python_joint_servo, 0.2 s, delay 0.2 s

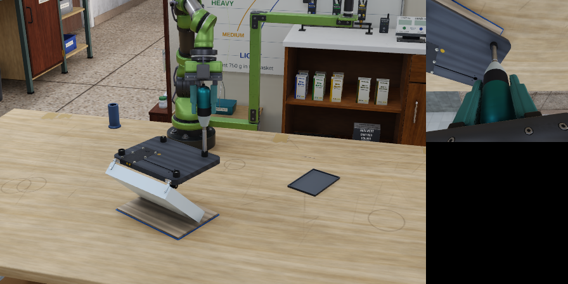R joints -8 14 19 81 -32 81 -9, 442 175 304, 29 7 -96, -23 97 0, 39. Camera 1824 575 840, -88 -24 -40, -26 97 -1
arm.servo_j([-0.133, 0.252, 0.336, 1.413, -0.561, 1.421, -0.160])
arm.gripper.move(0.039)

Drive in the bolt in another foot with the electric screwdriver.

arm.servo_j([-0.133, 0.259, 0.335, 1.406, -0.562, 1.425, -0.164])
arm.gripper.move(0.029)
